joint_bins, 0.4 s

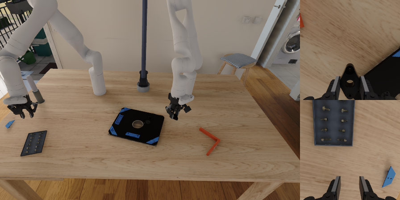R joints -23 33 20 105 -8 37 63, 421 -634 107, 2 -14 -99, 30 -94 14, 32. L joints 56 28 46 118 -28 46 -27, 399 191 123, 0 1 -100, 56 -83 -1, 32. Camera 1072 28 783, -77 2 -64, 0 100 4

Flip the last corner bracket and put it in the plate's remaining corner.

91 146 127 98 119 132 144 95 167 128 115 120 137 130 108 68
